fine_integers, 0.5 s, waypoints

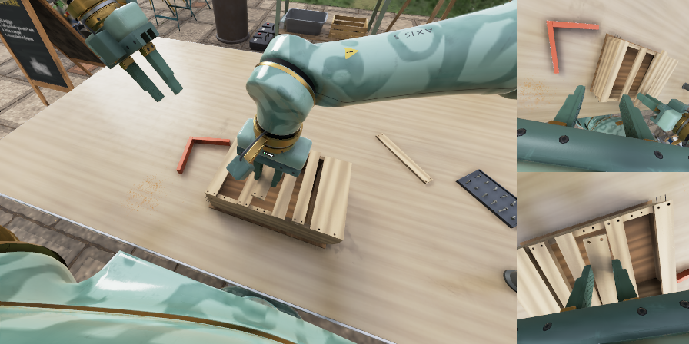R 392 68 134, -1 7 -100, 10 99 7, 27. L 461 305 239, -1 -45 -89, 4 -89 45, 50. Base. Head 18 57. Camera 193 22 466, 52 17 -84, 31 -95 0
39152,6817,13373,-1498,-31240,-1115,2730,46137,30458,23930,26728,477,-232,5029,0,0,0,3133,9930

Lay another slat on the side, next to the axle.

38571,6375,10141,-468,-31439,63,1742,45270,32506,24405,29859,-6503,128,5029,1,-2,0,3127,9931
